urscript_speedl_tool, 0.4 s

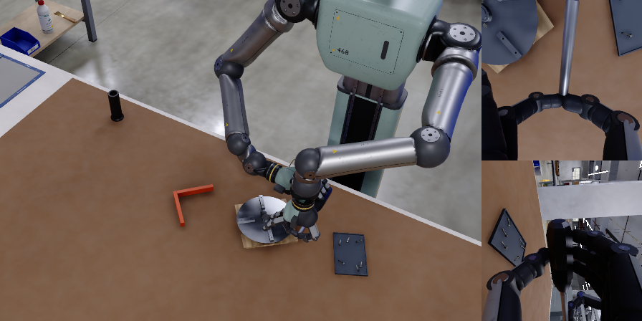R 271 1343 1120, 84 0 -54, 1 -100 2, 23, tips 0 -22 145, 23 19 146, 0 19 146, -23 18 147. L 191 1346 972, 0 100 0, 86 0 -50, 0, tips 0 9 129, 23 -93 137, 0 -5 130, -23 -90 138. Base. Camera 1477, 2 73 68, 100 -2 0

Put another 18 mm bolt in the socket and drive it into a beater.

speedl(in_tool([0.000, 0.000, 0.000, 0.00, 0.00, 0.00]), a=5) # right
rq_move(240) # right
set_thumb([0.000, 0.000, 0.000]) # right
set_index([0.000, 0.000, 0.000]) # right
set_middle([0.000, 0.000, 0.000]) # right
set_ring([0.000, 0.000, 0.000]) # right
speedl(in_tool([-0.042, 0.000, -0.001, 0.00, 0.00, 0.00]), a=5) # left
rq_move(255) # left
set_thumb([0.000, 0.000, 0.000]) # left
set_index([0.000, -0.002, -0.002]) # left
set_middle([0.000, -0.001, 0.002]) # left
set_ring([0.000, -0.005, -0.003]) # left
set_base([0.000, 0.000, 0.000])
